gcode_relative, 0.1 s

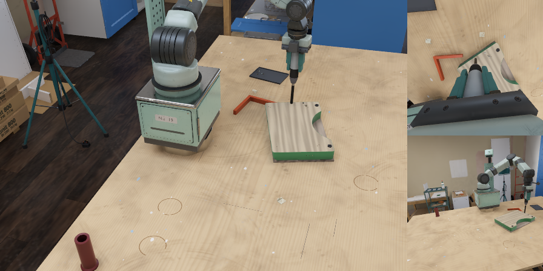R 329 290 952, 1 0 -100, 99 -10 1, 32. Camera 557 -1236 1749, -30 76 -58, 94 34 -5

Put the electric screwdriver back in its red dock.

G91 G1 X0.1 Y-0.4 Z-0.3 A0.0 B0.0 C0.0 S0.1
